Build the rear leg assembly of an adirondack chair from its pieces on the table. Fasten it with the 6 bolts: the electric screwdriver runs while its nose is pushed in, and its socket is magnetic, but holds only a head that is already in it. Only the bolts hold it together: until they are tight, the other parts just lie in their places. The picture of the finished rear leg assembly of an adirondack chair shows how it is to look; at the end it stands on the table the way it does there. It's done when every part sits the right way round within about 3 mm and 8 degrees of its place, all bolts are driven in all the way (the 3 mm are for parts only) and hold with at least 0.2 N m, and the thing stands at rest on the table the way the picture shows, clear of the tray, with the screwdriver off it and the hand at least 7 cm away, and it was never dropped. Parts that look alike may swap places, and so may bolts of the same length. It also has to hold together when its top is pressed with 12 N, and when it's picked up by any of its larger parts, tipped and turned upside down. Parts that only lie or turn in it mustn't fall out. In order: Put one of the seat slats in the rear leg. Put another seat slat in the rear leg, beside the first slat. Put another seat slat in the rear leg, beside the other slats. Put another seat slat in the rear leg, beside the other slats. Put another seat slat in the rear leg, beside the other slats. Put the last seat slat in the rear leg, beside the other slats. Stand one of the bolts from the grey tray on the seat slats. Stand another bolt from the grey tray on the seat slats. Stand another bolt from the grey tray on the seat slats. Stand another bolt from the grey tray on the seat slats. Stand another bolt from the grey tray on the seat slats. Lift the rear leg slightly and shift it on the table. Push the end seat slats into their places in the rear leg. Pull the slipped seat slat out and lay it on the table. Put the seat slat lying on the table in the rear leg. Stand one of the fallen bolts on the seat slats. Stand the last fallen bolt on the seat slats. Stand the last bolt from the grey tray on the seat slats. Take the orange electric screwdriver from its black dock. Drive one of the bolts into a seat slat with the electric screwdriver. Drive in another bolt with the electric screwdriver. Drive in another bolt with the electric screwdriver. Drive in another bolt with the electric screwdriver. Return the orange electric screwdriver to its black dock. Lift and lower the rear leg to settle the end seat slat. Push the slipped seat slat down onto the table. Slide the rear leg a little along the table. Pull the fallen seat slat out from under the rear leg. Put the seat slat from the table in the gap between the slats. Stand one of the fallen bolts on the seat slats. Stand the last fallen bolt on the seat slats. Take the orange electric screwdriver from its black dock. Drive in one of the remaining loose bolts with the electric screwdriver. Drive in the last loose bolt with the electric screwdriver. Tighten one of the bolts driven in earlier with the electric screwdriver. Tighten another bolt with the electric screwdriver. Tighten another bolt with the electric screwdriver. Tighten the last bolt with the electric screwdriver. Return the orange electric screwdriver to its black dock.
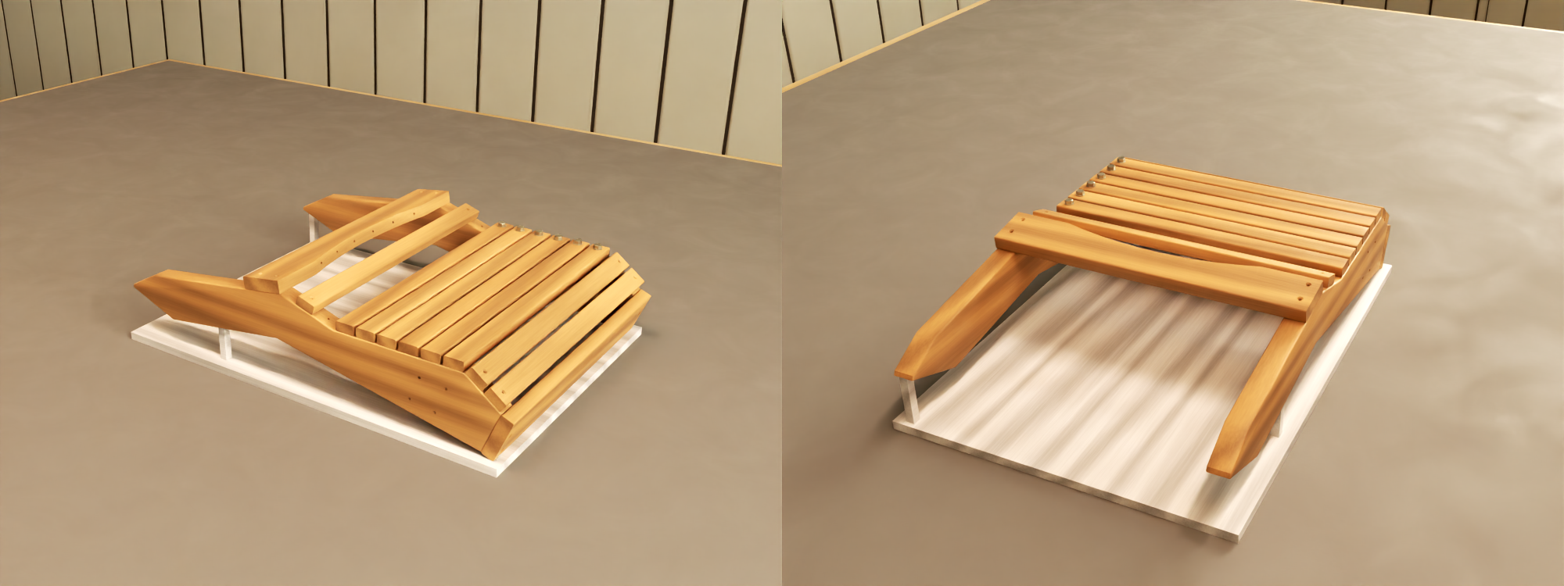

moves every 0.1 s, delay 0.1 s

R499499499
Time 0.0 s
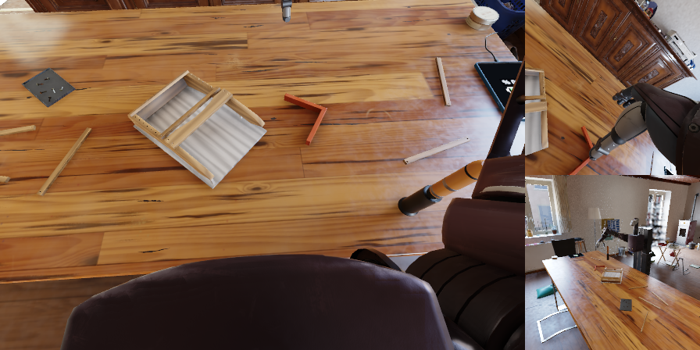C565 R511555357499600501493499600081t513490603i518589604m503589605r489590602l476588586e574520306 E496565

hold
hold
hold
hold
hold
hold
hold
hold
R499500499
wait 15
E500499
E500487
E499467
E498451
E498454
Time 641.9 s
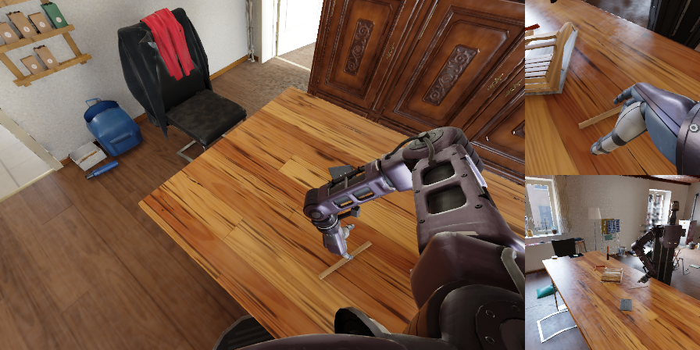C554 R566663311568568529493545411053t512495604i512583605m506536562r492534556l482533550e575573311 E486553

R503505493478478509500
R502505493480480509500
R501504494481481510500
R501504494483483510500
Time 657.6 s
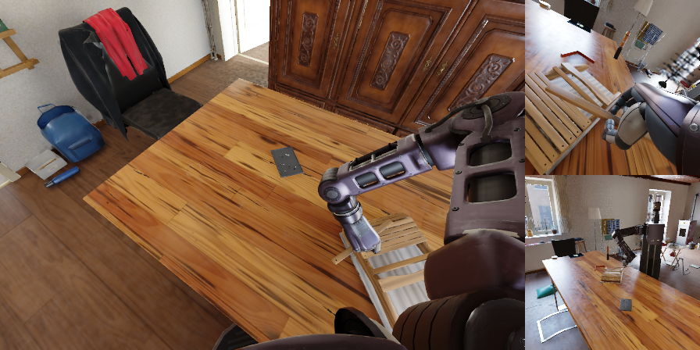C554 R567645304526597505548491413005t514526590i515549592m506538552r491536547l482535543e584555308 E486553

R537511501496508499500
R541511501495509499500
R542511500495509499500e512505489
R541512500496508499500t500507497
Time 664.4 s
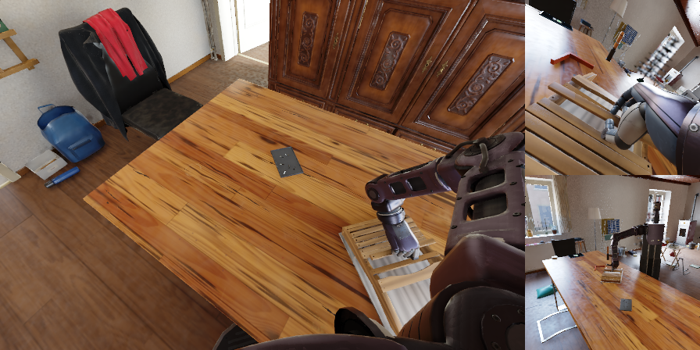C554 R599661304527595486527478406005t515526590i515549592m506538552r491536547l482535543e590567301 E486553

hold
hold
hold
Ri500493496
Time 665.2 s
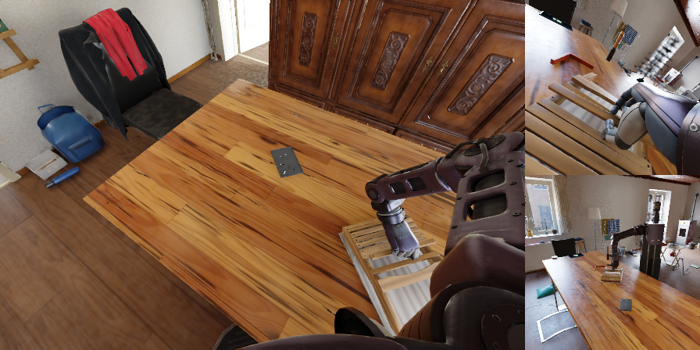C554 R599661304527595486527478406005t515526590i515548592m506538552r491536547l482535543e590567301 E486553

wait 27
Rt500508497
hold
hold
hold
hold
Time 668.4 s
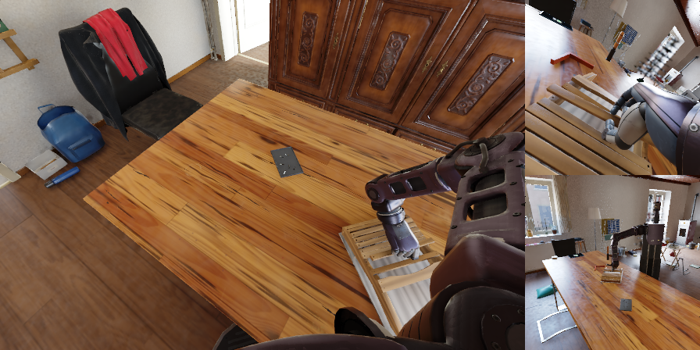C554 R599661304527595486527478406005t514526591i515548592m506538552r491536547l482535543e590567301 E486553

Rt501508497
hold
Ri501494497
hold
hold
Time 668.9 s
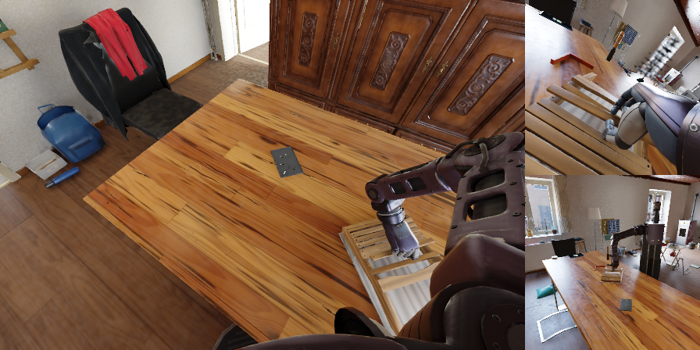C554 R599661304527595486527478406005t514526591i515548592m506538552r491536547l482535543e590567301 E486553

hold
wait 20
Rt502508496
hold
hold
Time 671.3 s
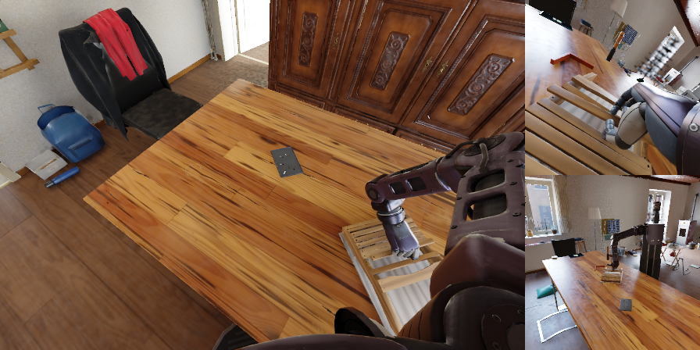C554 R599661304527595486527478406004t514527591i515549592m506538552r491536547l482535543e590567301 E486553

hold
hold
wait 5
Rt500508496
hold
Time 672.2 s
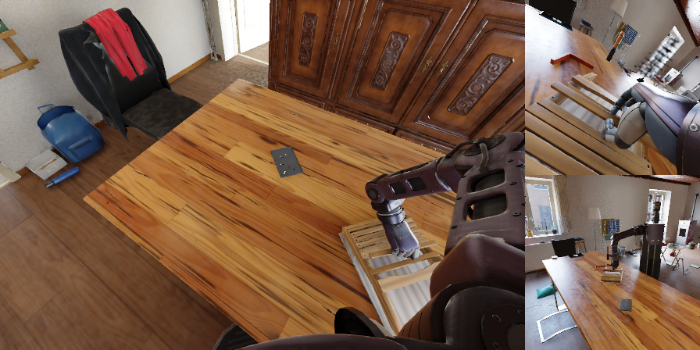C554 R599661304527595486527478406004t515527591i515549592m506538552r491536547l482535543e590567301 E486553

hold
hold
hold
hold
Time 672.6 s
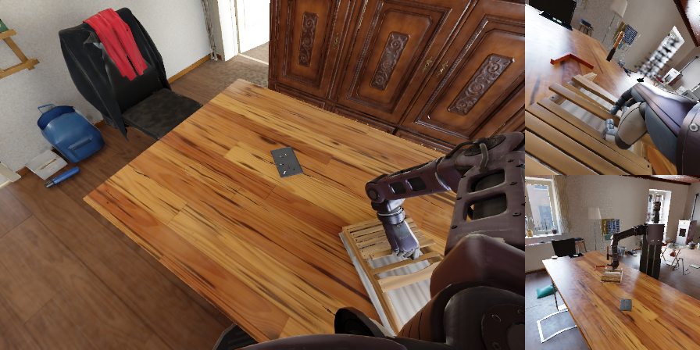C554 R599661304527595486527478406004t515527591i515549592m506538552r491536547l482535543e590567301 E486553

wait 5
R499500499
R499501499501501500500
R499504499502502501500
R499507499503502501500
R499509499503501501500e503507495
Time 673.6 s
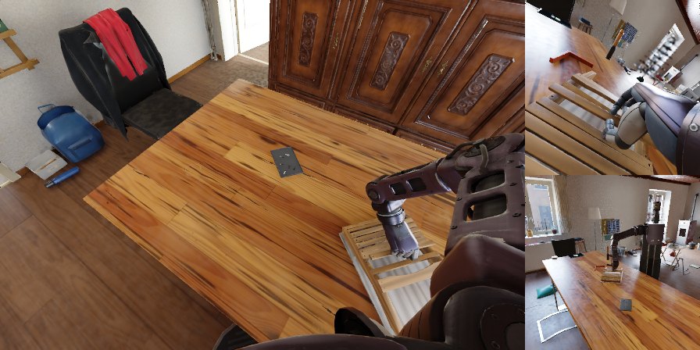C554 R599662304526596487525480405004t515527591i515549592m506538552r491536547l482535543e590567301 E486553

R499509499
R500507499
R499506499
R499504500
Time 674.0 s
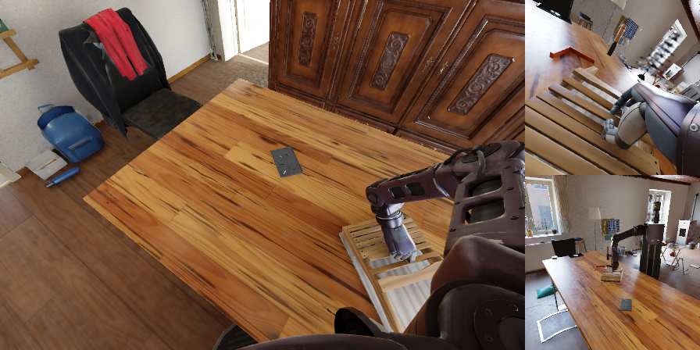C554 R599666304525596488525482405004t515527591i515549592m506538552r491536547l482535543e590570300 E486553

R499503499
hold
hold
hold
hold
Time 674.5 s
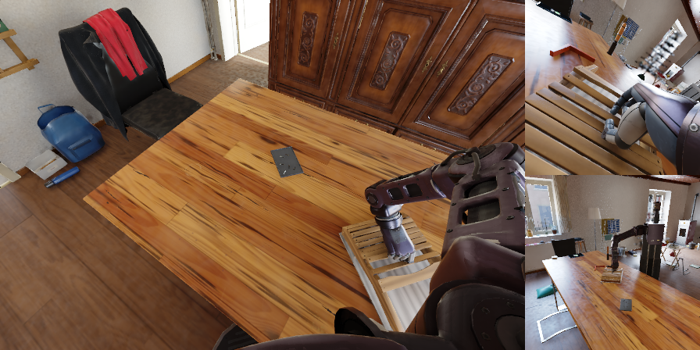C554 R599667304525596489525482405004t515527591i515549592m506538552r491536547l482535543e589571300 E486553

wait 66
Rt501508496
hold
hold
hold
hold
R499498500
R499497500
R500497500500499500500
R500498499500497500500
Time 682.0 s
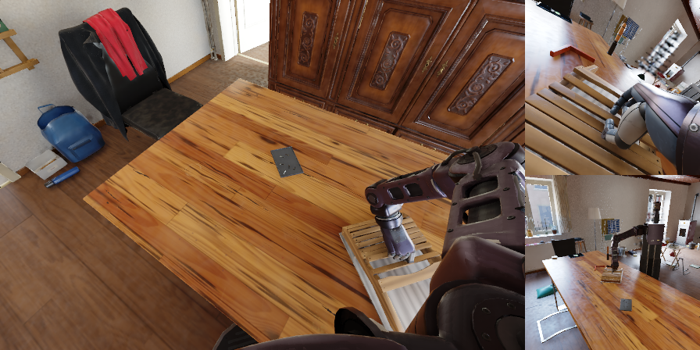C554 R599667304525596489525482405004t515527591i515549592m506538552r491536547l482535543e590571300 E486553

R499499499
hold
R499501500
hold
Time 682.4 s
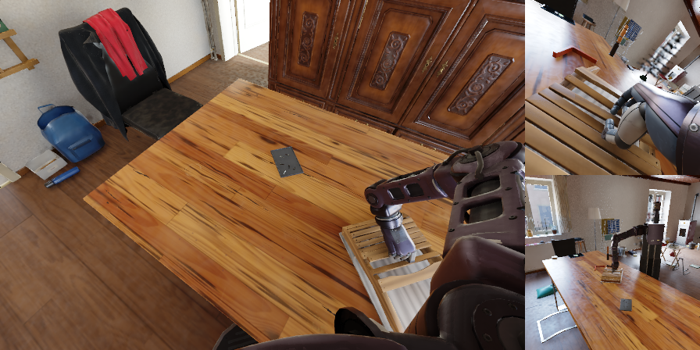C554 R599666304525596489528482406004t515527591i515549592m506538552r491536547l482535543e590570300 E486553

R500501499
hold
R499500499
hold
